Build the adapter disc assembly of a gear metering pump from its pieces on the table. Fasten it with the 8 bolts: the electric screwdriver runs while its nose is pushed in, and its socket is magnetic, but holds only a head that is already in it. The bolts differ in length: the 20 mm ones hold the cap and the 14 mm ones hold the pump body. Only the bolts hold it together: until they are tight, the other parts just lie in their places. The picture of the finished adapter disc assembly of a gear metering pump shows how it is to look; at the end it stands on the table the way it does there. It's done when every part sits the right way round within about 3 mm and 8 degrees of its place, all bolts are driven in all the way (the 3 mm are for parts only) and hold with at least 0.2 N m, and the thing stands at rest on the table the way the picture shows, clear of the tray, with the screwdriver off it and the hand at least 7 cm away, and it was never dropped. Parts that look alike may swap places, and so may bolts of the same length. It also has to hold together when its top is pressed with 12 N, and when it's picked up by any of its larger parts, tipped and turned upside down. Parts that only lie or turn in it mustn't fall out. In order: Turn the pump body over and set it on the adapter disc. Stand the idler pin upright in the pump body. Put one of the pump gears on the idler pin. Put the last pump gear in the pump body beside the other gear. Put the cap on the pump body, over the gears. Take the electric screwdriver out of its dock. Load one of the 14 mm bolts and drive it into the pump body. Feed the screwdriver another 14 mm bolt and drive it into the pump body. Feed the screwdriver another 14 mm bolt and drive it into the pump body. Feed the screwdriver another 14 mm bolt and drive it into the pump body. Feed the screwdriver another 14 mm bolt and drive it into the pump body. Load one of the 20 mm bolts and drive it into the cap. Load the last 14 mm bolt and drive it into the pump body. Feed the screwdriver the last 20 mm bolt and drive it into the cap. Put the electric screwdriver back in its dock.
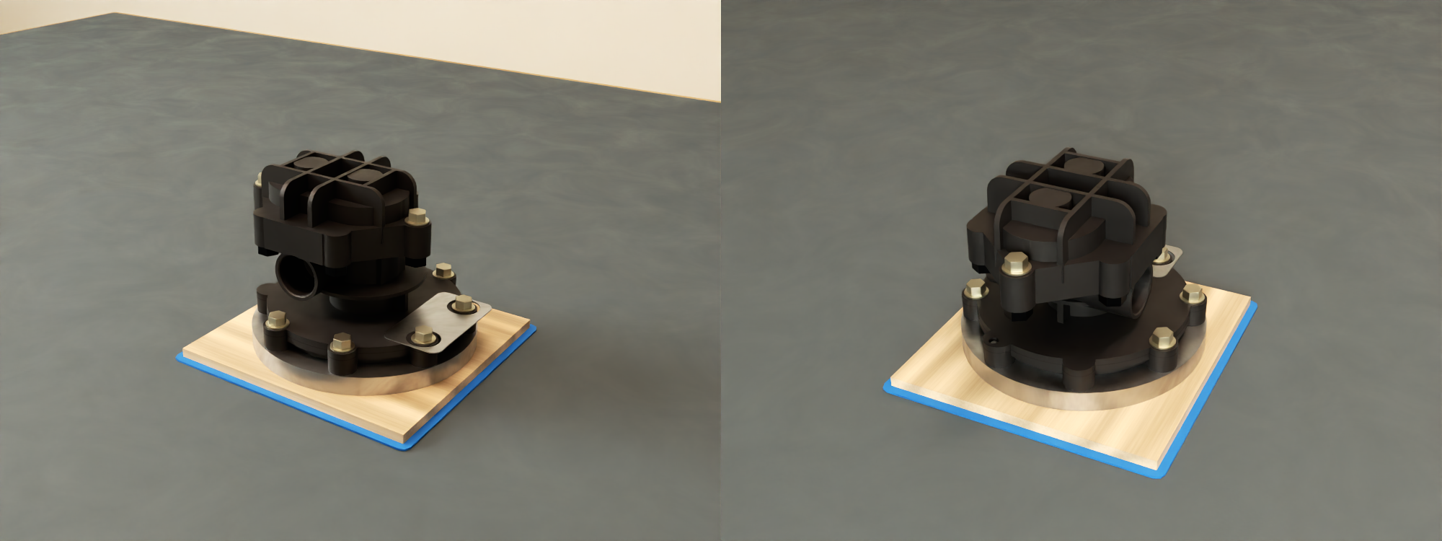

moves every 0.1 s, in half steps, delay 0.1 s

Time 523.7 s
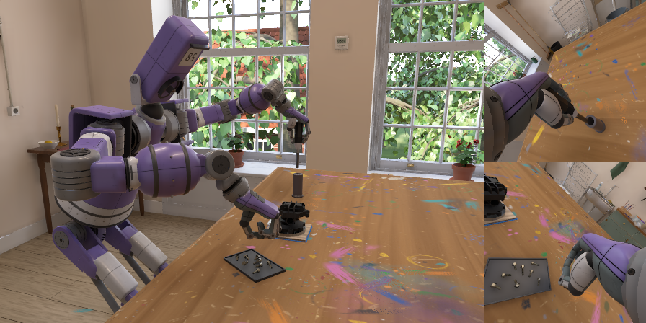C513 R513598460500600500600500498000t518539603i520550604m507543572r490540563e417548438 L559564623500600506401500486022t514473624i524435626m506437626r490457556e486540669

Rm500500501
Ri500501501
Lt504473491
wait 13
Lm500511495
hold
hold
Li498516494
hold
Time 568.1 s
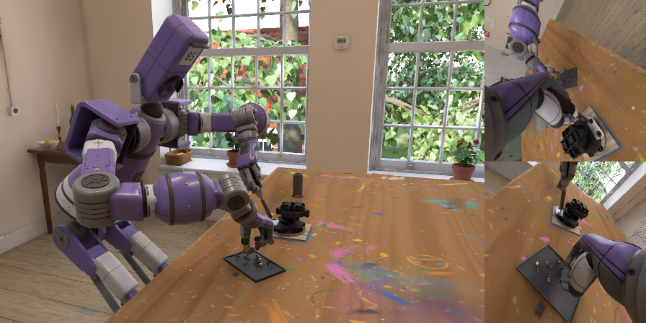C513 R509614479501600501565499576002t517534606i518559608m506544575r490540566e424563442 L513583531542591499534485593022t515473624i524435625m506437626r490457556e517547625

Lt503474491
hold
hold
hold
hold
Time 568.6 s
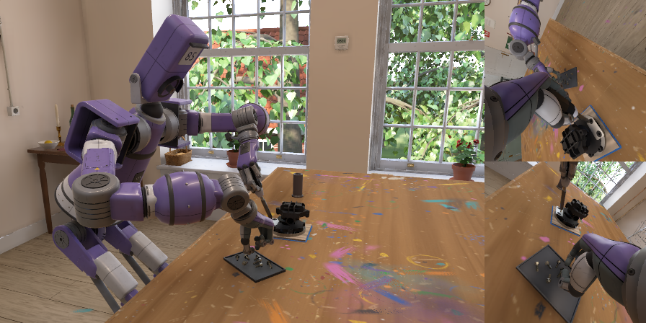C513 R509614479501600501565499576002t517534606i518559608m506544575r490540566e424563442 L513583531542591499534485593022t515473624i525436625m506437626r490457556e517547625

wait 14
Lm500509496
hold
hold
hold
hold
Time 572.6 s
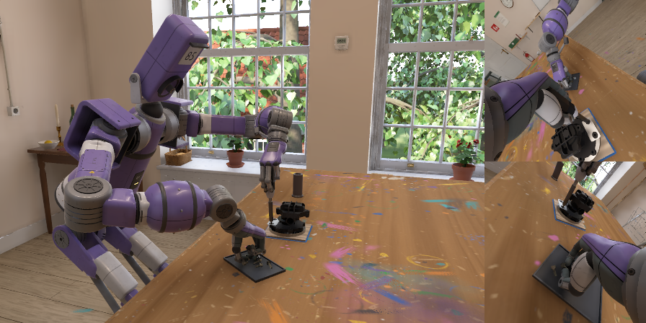C513 R505622484501600500575499567001t518535606i518559608m506544575r490540566e419565441 L525584532505600497537501593022t515473624i525436625m507437626r490457556e516551625

L506500500
R498500499
hold
hold
hold
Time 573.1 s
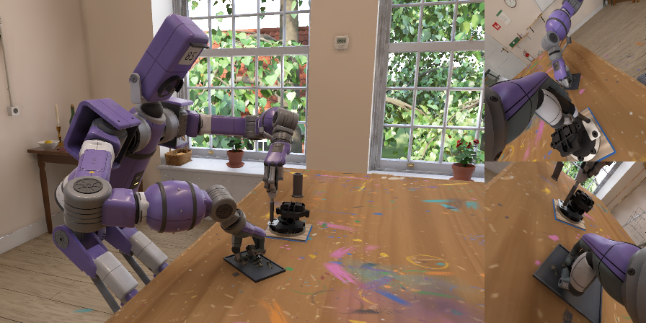C513 R504622484501600501575499567001t518535606i518559608m506544575r490540566e419565441 L526585532502600497536502593022t515473624i525436625m507437625r490457556e516552624

hold
hold
Lm499509497
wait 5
Lt504475492
hold
hold
Lm500508497
hold
hold
hold
hold
L500502500t504475492
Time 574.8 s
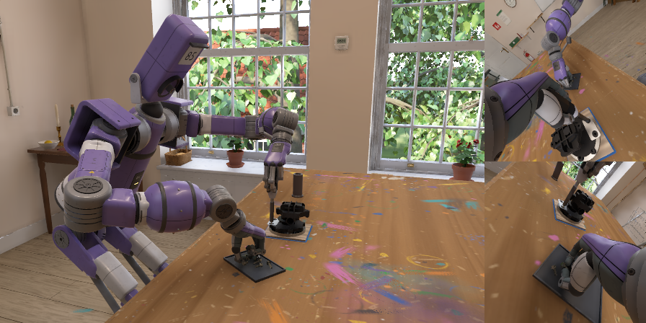C513 R504622484501600501575499567001t518535606i518559608m506544575r490540566e419565441 L526585532502600497536502593022t515473624i525436625m507437626r490457556e516551624

L500508500i496516494
L500514500
L500518500
L499520502t504474491
L499516502t503472490i498517494m499509496
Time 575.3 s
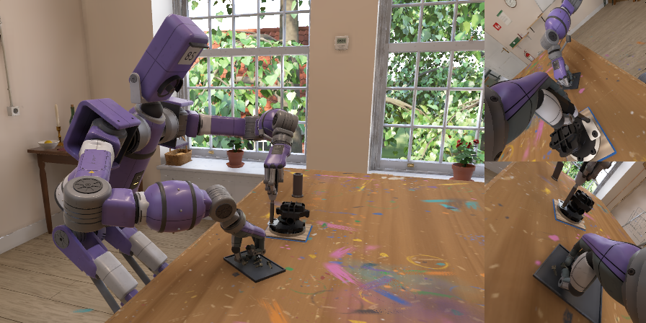C513 R504622484501600500575499567001t518535606i518559608m506544575r490540566e419565441 L526586532503600497536502593022t516473624i522435625m507438626r490457556e516552624

Lt503470489i498518493m499510496
Lt503468488i498520493m499511496
Lt504467487m500511495
L499514502m500512495
Lt503468487m500511495
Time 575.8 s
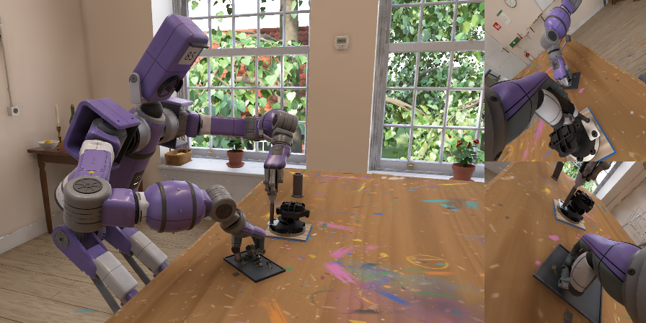C513 R504622484501600500575499567001t518535606i518559608m506544575r490540566e419565441 L526587532503600497536502593021t516473624i523435625m506438625r490457556e516553624

Lt503469488m500511496
R502502501 Lt502470489
Ri500499500 L499510502i498519493m500510496
R500502500 Lt502471489
Rt500502499i500497499m500500498r500500499
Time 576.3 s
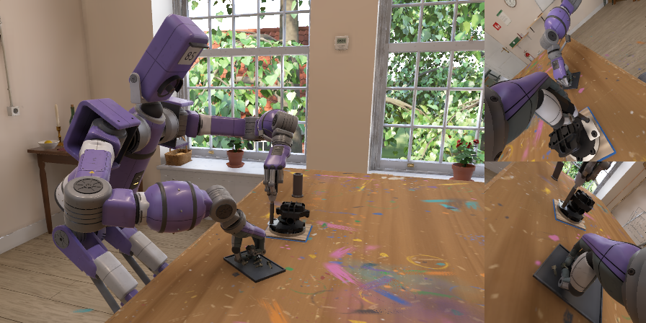C513 R504622484501600500575499567001t518535606i518559608m506544575r490540566e419565441 L526587532503600497536502593022t515473624i523435625m506438626r490457556e516553624

R501502498t501505498i501495498m500500497r500500497 L500512500t502472490
Rt501506497i501494497m500500497 Li498518494m500510496
Rm500500497r500500497
Rm500500497r500500497
R500502500m500500497
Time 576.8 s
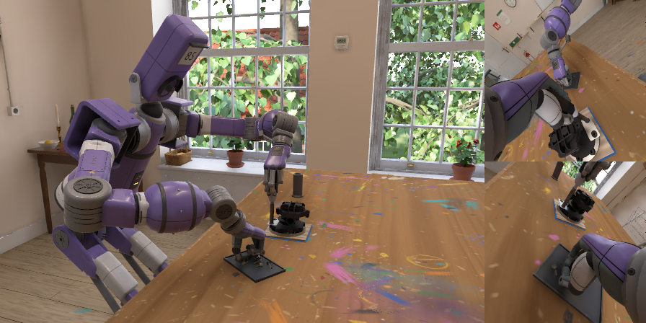C513 R504623484501600500575499567000t518539605i519555606m507544571r490540562e419565441 L526587532503600497536502593022t514473624i524436625m507437626r490457556e516553624

Rt500504499i501496499m500500497r500500497 Lt503473491i497517494
R500504500m500500497r500501497 L501510503m499509496
Rm500500497
Ri500496498m500500497r500501498 L499512502t504473491
R500502500t500504498m500500497r500501498 Lt504472490m500510497
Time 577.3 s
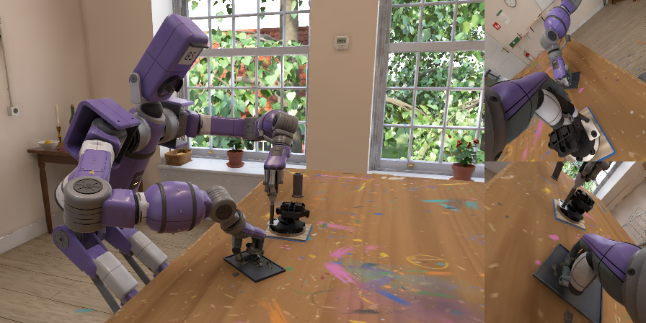C513 R504623484501600501575499567000t518539605i519555607m507544566r490541558e419565441 L526587532503600497536502593022t514473624i523436625m506437625r490457556e516553624

Rm500501498 Lt504471489m500510496
R500504500r500501499 Lt500471489i498519493m500509497
Rm500501499r500501499 Lt489471489i498520493m501504498
L499510502t483472490m501505498
Lt482472489
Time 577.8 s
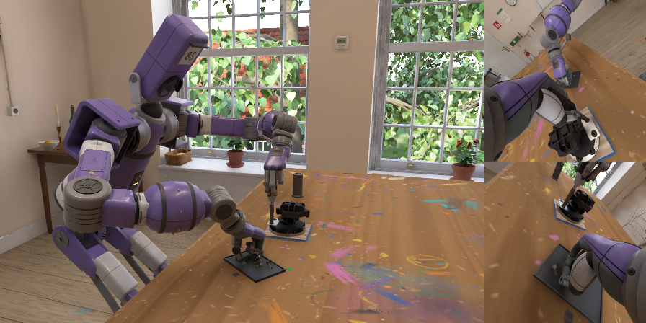C513 R504623484501600501575499567000t518540605i519554607m507545563r490543556e419565441 L526588532503600497535501594021t523472624i523436625m506438625r490457556e516553624

Lt493472490i498517494m500512496
L502512501i498516494
Lt497472490i498515494
Re489566522 L502510501t497473491i498514495m499511496e497522497
hold
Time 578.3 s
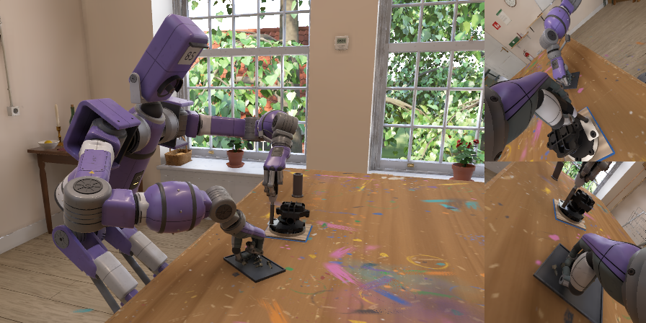C513 R504622484501600500574499567000t518540605i519554607m507545563r490543556e419565441 L525588532502600497536502593022t515474624i524438625m507436626r490456556e516553624

R499504497499502502500t501504499i501495498 Li497513495
hold
Lt498472490
Lt498471489
Lt499469489i498514495m499512496
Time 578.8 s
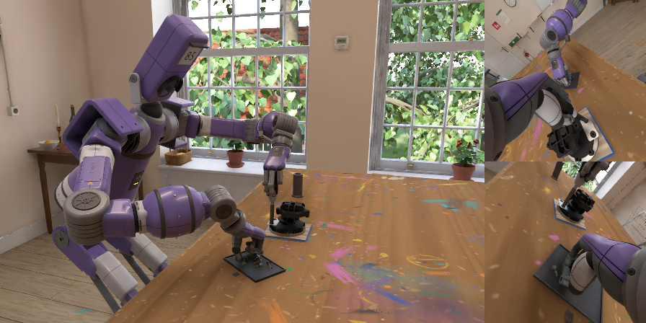C513 R504623484500600500575500566000t518540605i519554607m507545563r490543556e418573444 L525588532502600497536502593022t515474624i524438625m507436626r490456556e516556623

Lt499468488i498515495m499513495
hold
Lt499469489
Lt499470489i497514495
Lt499471490i497513495
Lm500512496
Lt498472490
Li497512495m500511496
hold
L504512501
Lt499470489i498513495m499512495
L502506501t499469489i498514495
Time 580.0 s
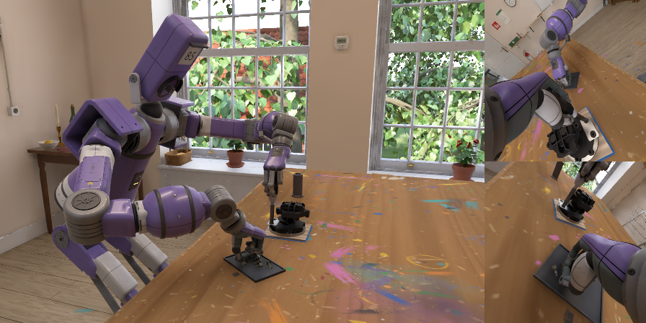C513 R504622484500600500575500566000t518540605i519554607m507545563r490543556e418573444 L525588532502600497536502593022t515474624i524438625m507436626r490456556e516556623

L502498501m499513495
L502494501t499468488
L503494499t499469488
L503492499t499469489
L500488500t499470489
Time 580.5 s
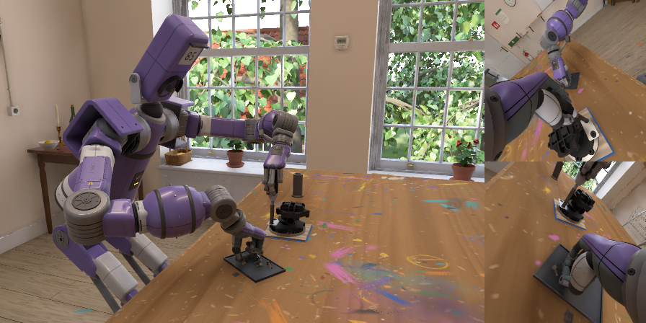C513 R504623484500600500575500566000t518540605i519554607m507545563r490543556e418573444 L525587532502600498536501593022t515474624i524438625m507436626r490456556e516555623

L500486500
Lt499471489
Lt502472490i497512495
hold
Lt504472491
